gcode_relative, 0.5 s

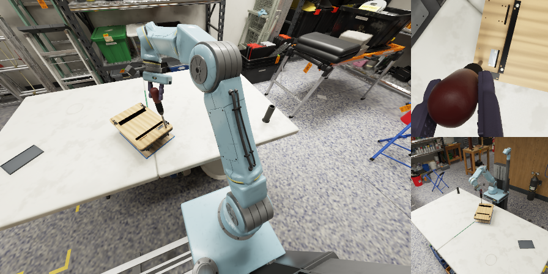R 543 201 291, -37 29 -88, 61 79 1, 34. Base. Camera 11 159 626, 59 -21 -78, -34 -94 0

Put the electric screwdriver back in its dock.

G91 G1 X0.0 Y0.0 Z0.0 A0.0 B0.0 C0.0 S25.0
